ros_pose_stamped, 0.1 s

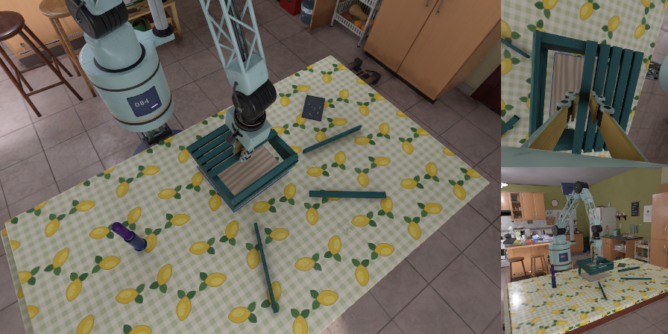R 605 176 195, -19 -2 -98, -98 -6 19, 25. Base. Camera 1074 -115 1050, -40 29 -87, 58 82 0
pose: {position: {x: 0.6048, y: 0.1758, z: 0.1949}, orientation: {x: 0.725, y: -0.682, z: -0.063, w: 0.074}}
gripper: {position: 0.0251}
base: {forward: 0.0000, left: 0.0000, turn_left: 0.000}

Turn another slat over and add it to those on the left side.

pose: {position: {x: 0.6046, y: 0.1762, z: 0.1951}, orientation: {x: 0.724, y: -0.682, z: -0.066, w: 0.074}}
gripper: {position: 0.0002}
